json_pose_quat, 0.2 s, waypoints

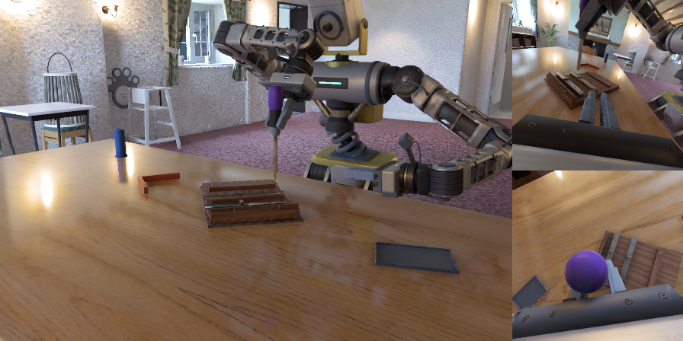R 471 50 993, 52 -10 -85, -19 -98 0, 29. L 400 218 883, 1 -100 -9, -100 -1 0, 10. Base. Camera 1312 636 1151, -77 -59 -26, -61 79 0
{"right": {"position": [0.471, 0.050, 0.993], "rotation": [0.027, 0.957, -0.094, 0.273], "gripper": 0.029}, "left": {"position": [0.400, 0.218, 0.883], "rotation": [0.476, 0.523, -0.519, 0.480], "gripper": 0.010}, "base": [0.000, 0.000, 0.000]}

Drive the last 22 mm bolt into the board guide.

{"right": {"position": [0.546, 0.021, 0.974], "rotation": [0.027, 0.958, -0.094, 0.268], "gripper": 0.000}, "left": {"position": [0.400, 0.251, 0.889], "rotation": [0.472, 0.523, -0.524, 0.478]}, "base": [0.000, 0.000, -0.001]}
